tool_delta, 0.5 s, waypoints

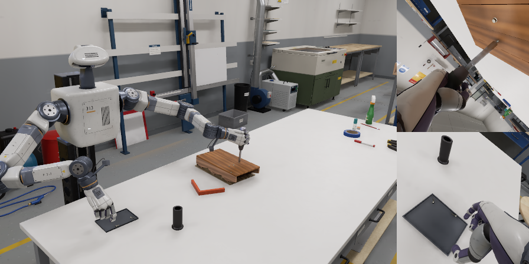R -348 764 1166, -8 97 23, 79 21 -58, 42, tips 15 8 118, 15 86 119, 6 43 74, -10 40 66, -21 39 60. L 282 625 1717, 71 11 70, -67 -21 71, 0, tips 35 -64 103, 20 -39 66, 5 -37 66, -9 -31 64, -22 -30 63. Base. Camera 815, 1 33 94, 100 -3 0

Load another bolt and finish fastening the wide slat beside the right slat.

R500500500500500500501t499501500i500500500m499500500r500500500l500500500 L505500500500498499500t500499500i500494493m500492494r498490492l499489485 B500500500
